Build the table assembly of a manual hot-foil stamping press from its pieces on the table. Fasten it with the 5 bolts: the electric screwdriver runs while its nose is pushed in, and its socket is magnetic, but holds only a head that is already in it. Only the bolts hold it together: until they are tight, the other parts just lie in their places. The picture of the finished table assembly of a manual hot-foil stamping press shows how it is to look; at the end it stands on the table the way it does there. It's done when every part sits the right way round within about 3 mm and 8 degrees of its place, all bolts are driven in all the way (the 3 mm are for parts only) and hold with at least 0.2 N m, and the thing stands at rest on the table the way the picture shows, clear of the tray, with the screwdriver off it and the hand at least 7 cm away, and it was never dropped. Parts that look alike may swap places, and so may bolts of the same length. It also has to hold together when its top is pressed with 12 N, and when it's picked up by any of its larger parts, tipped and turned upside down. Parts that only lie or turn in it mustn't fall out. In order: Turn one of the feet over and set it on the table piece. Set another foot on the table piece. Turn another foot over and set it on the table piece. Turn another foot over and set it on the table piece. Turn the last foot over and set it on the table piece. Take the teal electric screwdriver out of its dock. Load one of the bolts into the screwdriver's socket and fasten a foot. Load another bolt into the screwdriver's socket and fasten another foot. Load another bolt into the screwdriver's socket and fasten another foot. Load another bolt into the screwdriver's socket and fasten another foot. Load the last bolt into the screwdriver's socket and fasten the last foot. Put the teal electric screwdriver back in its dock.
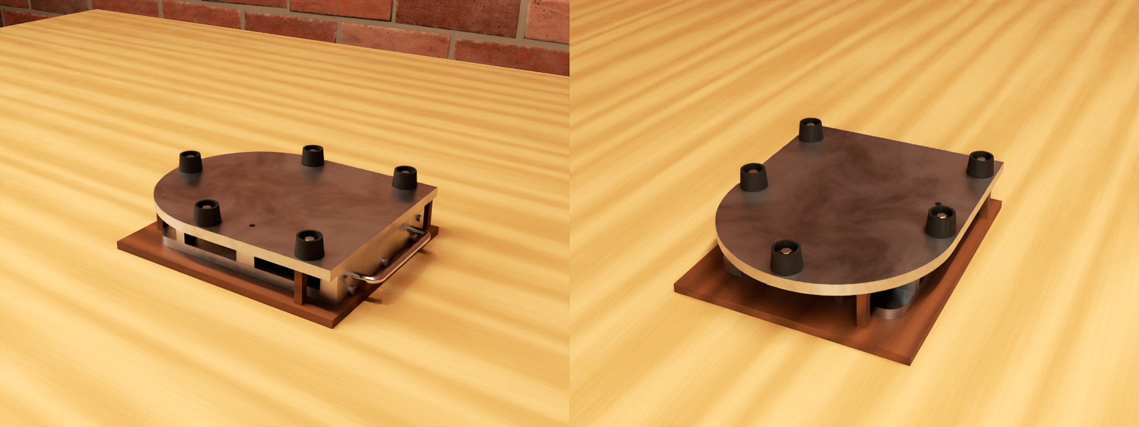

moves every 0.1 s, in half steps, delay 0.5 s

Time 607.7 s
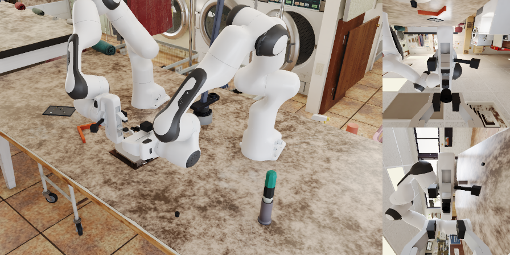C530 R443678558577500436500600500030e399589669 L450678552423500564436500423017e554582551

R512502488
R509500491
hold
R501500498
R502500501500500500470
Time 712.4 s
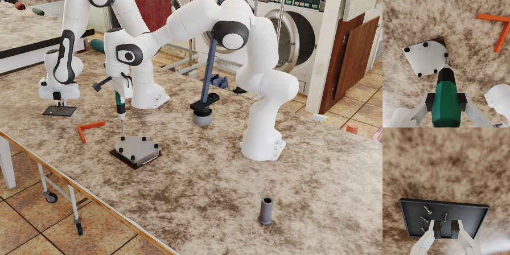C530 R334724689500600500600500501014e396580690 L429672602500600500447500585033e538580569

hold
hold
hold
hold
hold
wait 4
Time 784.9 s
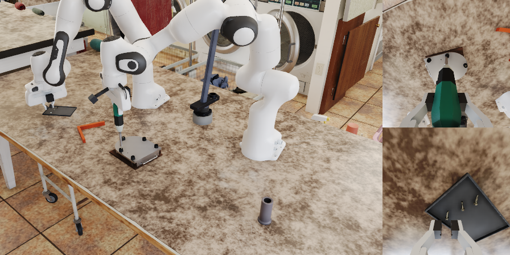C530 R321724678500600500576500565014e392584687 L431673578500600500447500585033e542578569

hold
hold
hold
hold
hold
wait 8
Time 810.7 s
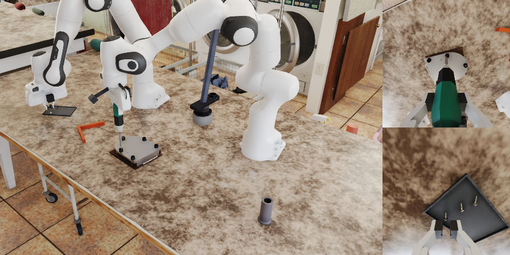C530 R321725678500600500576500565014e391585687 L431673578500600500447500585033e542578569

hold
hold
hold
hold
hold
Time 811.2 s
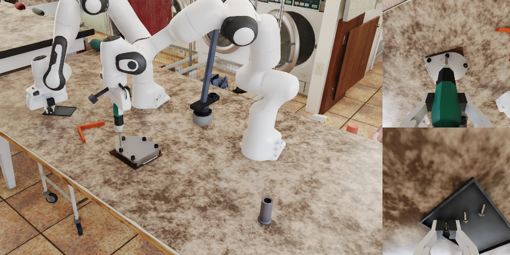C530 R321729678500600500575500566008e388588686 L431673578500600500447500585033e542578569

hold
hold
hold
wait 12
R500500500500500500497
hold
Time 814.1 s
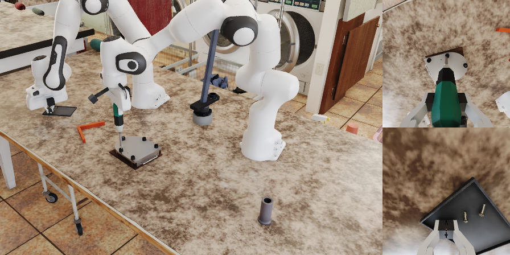C530 R321729678500600500575500566002e388588686 L431673578500600500447500585033e542578569

hold
hold
hold
hold
R500500500500500500490
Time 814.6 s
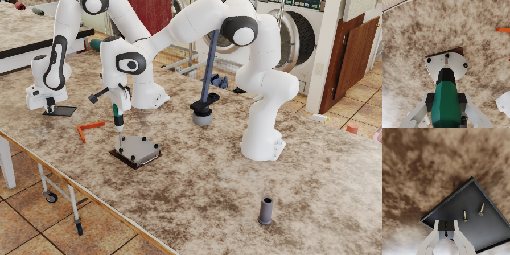C530 R321728678500600500575500566002e389587686 L431673578500600500447500585033e542578569

hold
R500500500500500500515
R500500500500500500508
hold
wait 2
R500494500
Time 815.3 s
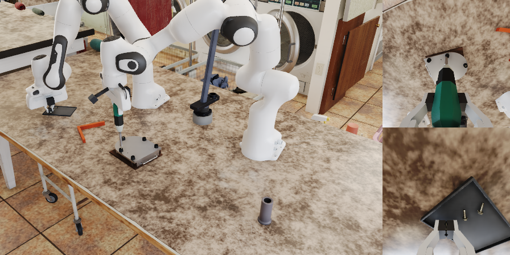C530 R321728678500600500575500566002e389587686 L431673578500600500447500585033e542578569

R502484501
R502476501
R504478500
R504484500
hold
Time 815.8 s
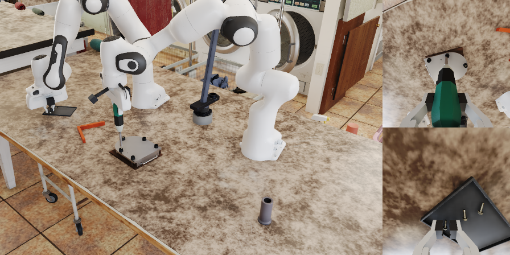C530 R321728678500600500575500566010e389587686 L431673578500600500447500585033e542578569

hold
hold
hold
hold
hold
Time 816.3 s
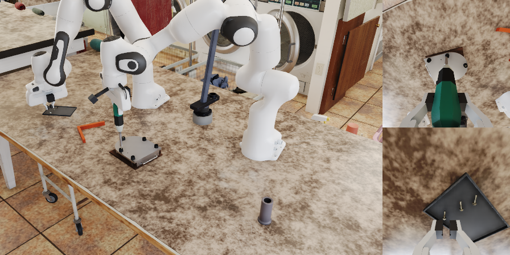C530 R322723678500600500575500566010e393584687 L431673578500600500447500585033e542578569

hold
hold
hold
hold
hold
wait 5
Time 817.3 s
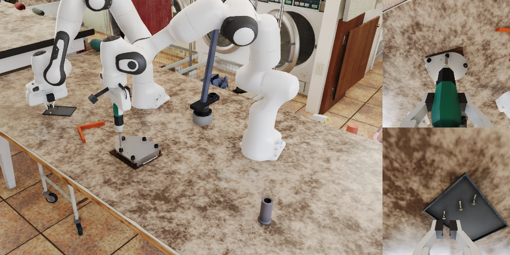C530 R322723678500600500575500566010e393584687 L431673578500600500447500585033e542578569

hold
hold
hold
hold
hold
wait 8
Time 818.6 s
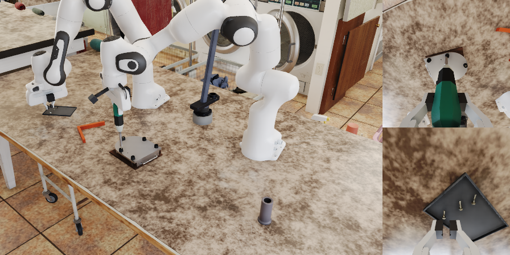C530 R322723678500600500575500566010e393584687 L431673578500600500447500585033e542578569

hold
hold
hold
hold
hold
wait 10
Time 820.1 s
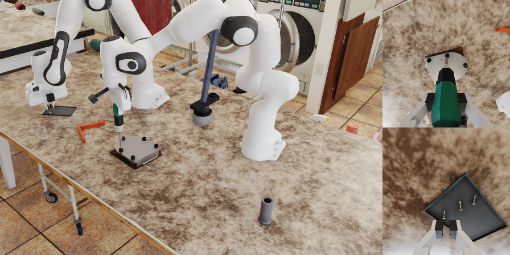C530 R322723678500600500575500566010e393584687 L431673578500600500447500585033e542578569

hold
hold
hold
hold
hold
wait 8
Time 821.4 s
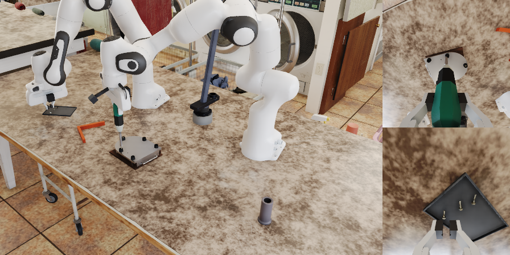C530 R322723678500600500575500566010e393584687 L431673578500600500447500585033e542578569

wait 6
R498502499500502500500
R497504501500504500500
R496510500500506500500
R494516499500510500500
R496522498500510500500
R498520499500506500500
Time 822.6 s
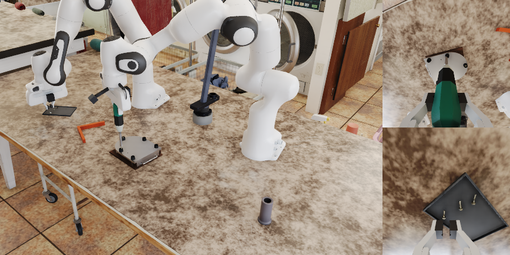C530 R322723678500600500576500565010e392584687 L431673578500600500447500585033e542578569

R498514499
R498508499
R497504501
hold
hold
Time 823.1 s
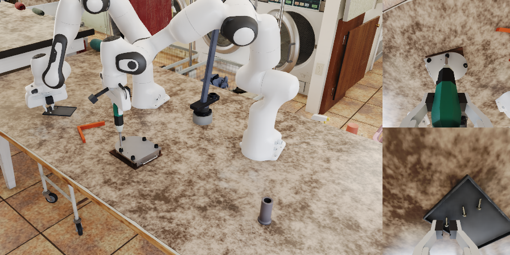C530 R321728678500600500580500560010e390587686 L431673578500600500447500585033e542578569

hold
hold
hold
hold
hold
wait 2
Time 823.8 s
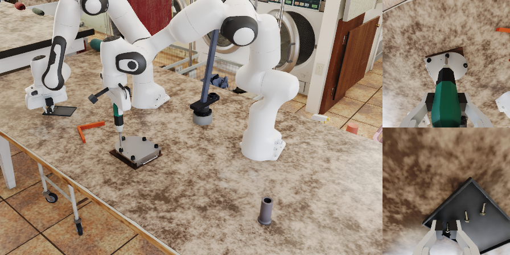C530 R320729678500600500580500560010e389588686 L431673578500600500447500585033e542578569

hold
hold
hold
hold
hold
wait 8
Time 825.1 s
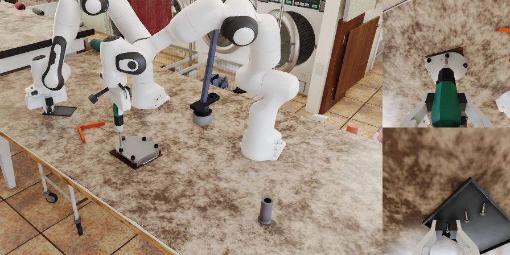C530 R320729678500600500580500560010e389588685 L431673578500600500447500585033e542578569

hold
R503500499
R504500500
R504500500
hold
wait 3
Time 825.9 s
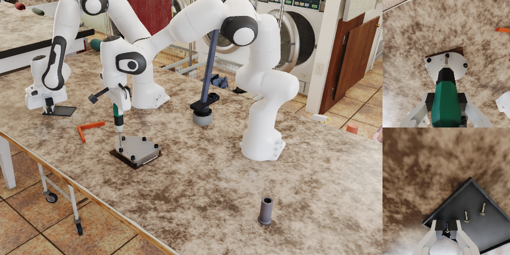C530 R321729678500600500580500560010e389588685 L431673578500600500447500585033e542578569

hold
hold
hold
hold
hold
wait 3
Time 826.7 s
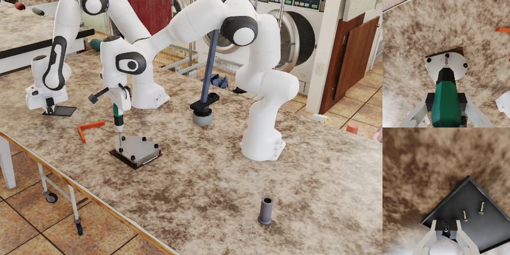C530 R321729678500600500580500560010e389588686 L431673578500600500447500585033e542578569

hold
hold
hold
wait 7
R500500500500500500497
hold
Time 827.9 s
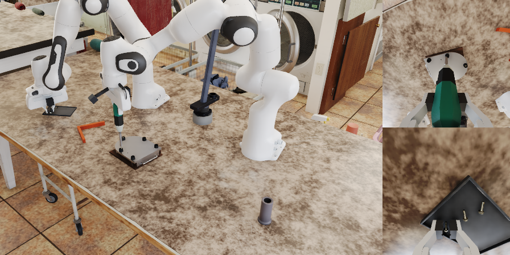C530 R321729678500600500580500560010e389588686 L431673578500600500447500585033e542578569

hold
R500500500500500500497
hold
hold
hold
hold
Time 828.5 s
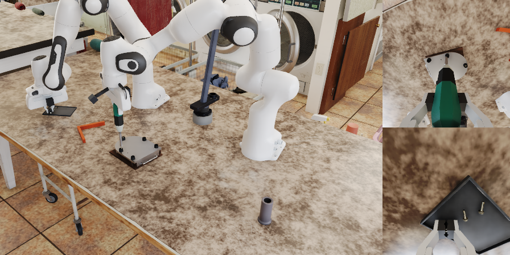C530 R321729678500600500580500560003e389588686 L431673578500600500447500585033e542578569

R500500500500500500509
hold
R500498500
R501494498
R499492497500500500509
hold
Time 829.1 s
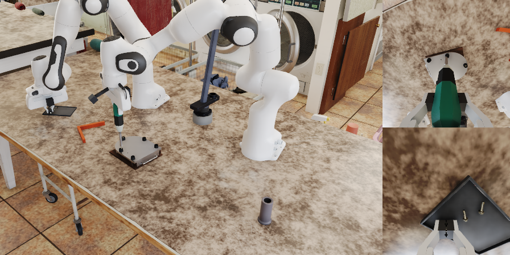C530 R321729678500600500580500560002e389588685 L431673578500600500447500585033e542578569

hold
hold
hold
hold
R500500500500500500490
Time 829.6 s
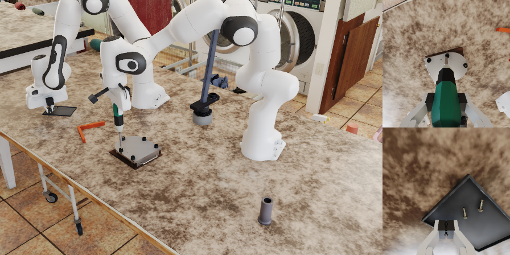C530 R321728678500600500580500560002e389587686 L431673578500600500447500585033e542578569

hold
R500500500500500500515
R500500500500500500507
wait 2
R500498500
R500490500
R500482500
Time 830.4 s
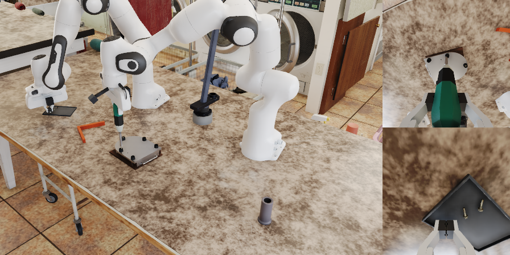C530 R321728678500600500580500560006e389587686 L431673578500600500447500585033e542578569

R499480502
R501484503
hold
hold
hold
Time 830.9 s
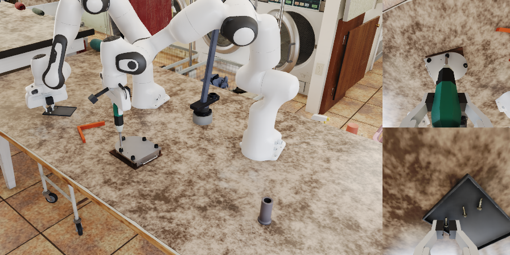C530 R321726678500600500580500560008e390586686 L431673578500600500447500585033e542578569

R500500500
hold
hold
hold
hold
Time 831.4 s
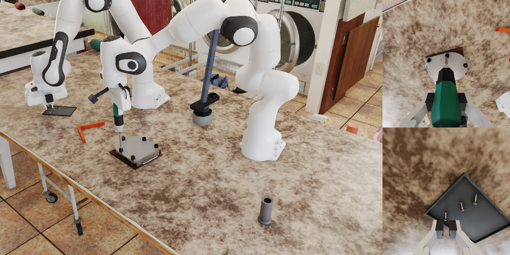C530 R321724678500600500580500560008e392584687 L431673578500600500447500585033e542578569

hold
hold
hold
hold
hold
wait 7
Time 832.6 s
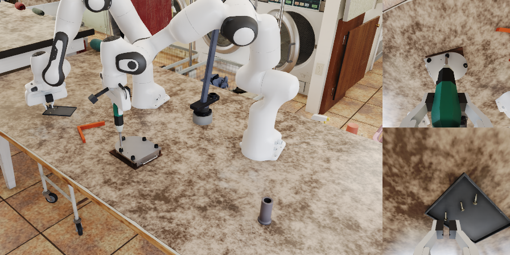C530 R321724678500600500580500560008e392584687 L431673578500600500447500585033e542578569

hold
hold
hold
hold
hold
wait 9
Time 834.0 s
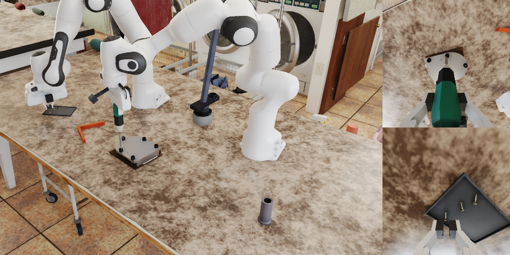C530 R321724678500600500580500560008e392584687 L431673578500600500447500585033e542578569

hold
hold
hold
hold
hold
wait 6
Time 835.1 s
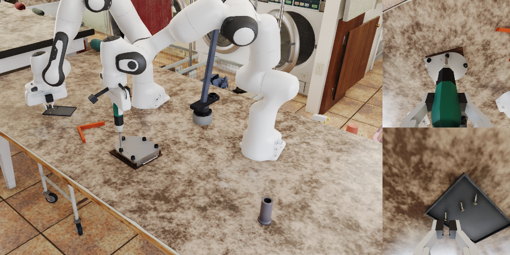C530 R321724678500600500580500560008e392584687 L431673578500600500447500585033e542578569

hold
hold
hold
hold
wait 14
R500502500
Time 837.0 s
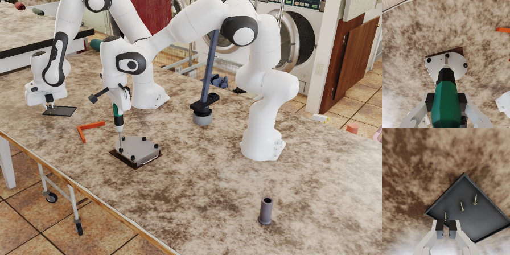C530 R321724678500600500580500560008e392584687 L431673578500600500447500585033e542578569

R500512500
R500520500500498500500
R500522500
R498516499
R500512500
hold
R498500499
hold
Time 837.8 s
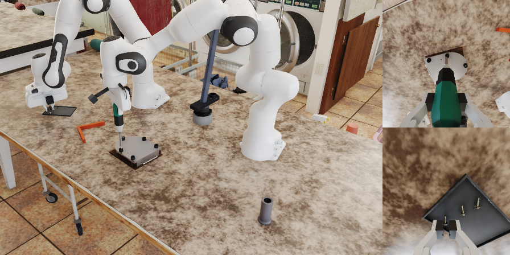C530 R321727678500600500579500561008e390587686 L431673578500600500447500585033e542578569

hold
hold
hold
hold
hold
